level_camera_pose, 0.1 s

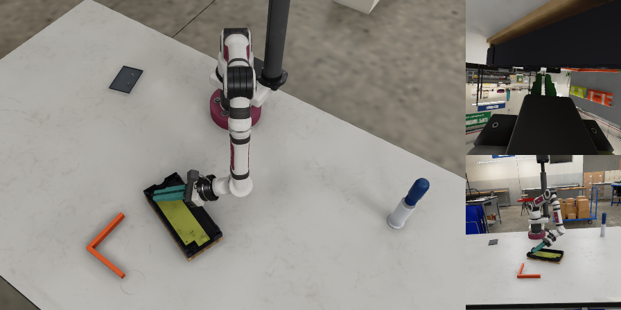R -206 1029 566, -91 40 7, -8 1 -100, 6. Camera 1086, 0 83 56, 100 0 0
R448757392409540507492501400006

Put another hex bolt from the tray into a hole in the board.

R448758392409540507492500400000
